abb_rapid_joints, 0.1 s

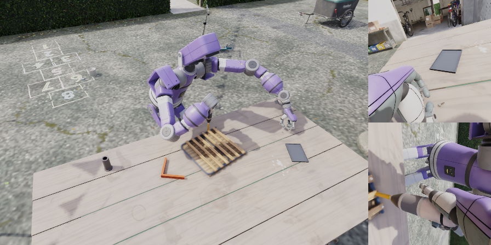R joints 83 33 -37 124 114 -94 -114, 345 -4 185, 16 75 -64, -98 4 -20, 0, tips 72 92 78, 21 34 81, 4 36 71, -12 43 47. L joints 127 43 -127 51 -33 30 162, 696 324 28, -2 -31 -95, -100 7 0, 4, tips 18 -33 106, 18 -61 108, 6 -43 74, -10 -40 66. Torso joints 319. Base. Camera 1062 -961 1063, -55 53 -64, 70 72 -1
T_ROB_R: MoveAbsJ [83.4,33.1,-37.2,123.6,114.3,-94.4,-114.3], vmax, fine, tool0;
T_ROB_R: g_MoveTo 0.0;
T_ROB_R: Set_thumb [71.6,92.4,78.4];
T_ROB_R: Set_index [20.8,33.6,80.7];
T_ROB_R: Set_middle [4.5,35.9,70.6];
T_ROB_R: Set_ring [-12.1,42.6,47.0];
T_ROB_L: MoveAbsJ [126.6,42.9,-127.4,51.4,-32.7,30.4,161.6], vmax, fine, tool0;
T_ROB_L: g_MoveTo 3.6;
T_ROB_L: Set_thumb [17.6,-33.4,106.1];
T_ROB_L: Set_index [18.1,-60.8,107.6];
T_ROB_L: Set_middle [6.2,-43.2,74.4];
T_ROB_L: Set_ring [-9.9,-40.3,66.0];
Set_torso [319.4];
Set_base [0.0,0.0,0.0];

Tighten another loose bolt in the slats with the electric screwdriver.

T_ROB_R: MoveAbsJ [83.0,33.2,-37.2,123.7,114.0,-94.3,-114.7], vmax, fine, tool0;
T_ROB_R: Set_thumb [64.6,95.4,80.7];
T_ROB_R: Set_index [21.4,32.1,74.4];
T_ROB_R: Set_middle [5.5,37.4,64.2];
T_ROB_R: Set_ring [-13.1,45.3,46.4];
T_ROB_L: Set_thumb [17.7,-33.6,106.2];
T_ROB_L: Set_index [18.0,-60.8,107.6];
T_ROB_L: Set_middle [6.2,-43.3,74.6];
T_ROB_L: Set_ring [-9.9,-40.3,66.1];
